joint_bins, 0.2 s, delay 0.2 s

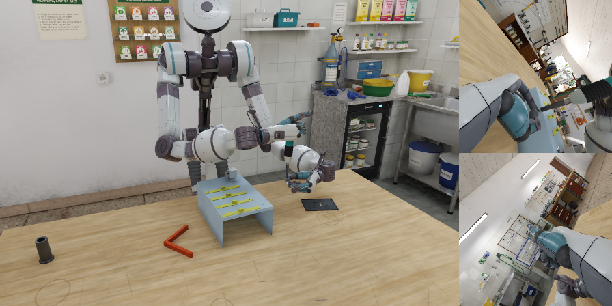R joints 54 11 -37 87 103 -51 28, 675 214 386, -54 84 1, 84 54 0, 0, tips 86 117 98, 31 53 87, 7 53 87. L joints 35 12 5 72 94 -79 14, 718 138 151, -27 -96 5, -94 28 18, 0, tips 25 -50 133, 28 -65 135, 9 -55 81. Torso joints 530. Base. Camera 1755 -470 752, -88 30 -37, 33 94 -1

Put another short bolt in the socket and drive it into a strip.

128 127 127 126 129 129 126 0 128 128 128 128 128 128 128 128 128 128 128 128 128 128 128 128 0 128 128 128 128 128 128 128 128 128 128 128 128 128
